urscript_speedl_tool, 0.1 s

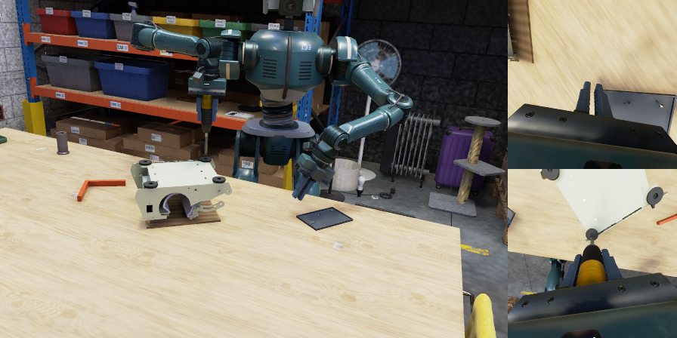R -130 312 1291, 0 100 0, -100 0 0, 35. L 167 514 1184, -44 90 -2, 88 43 21, 9. Base. Camera 579, 2 35 94, 100 -6 0

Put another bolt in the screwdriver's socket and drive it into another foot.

speedl(in_tool([0.000, 0.000, 0.000, 0.00, 0.00, 0.00]), a=5) # right
rq_move(255) # right
speedl(in_tool([-0.034, 0.106, 0.012, -0.67, 0.08, 1.12]), a=5) # left
rq_move(233) # left
set_base([0.000, 0.000, 0.00])
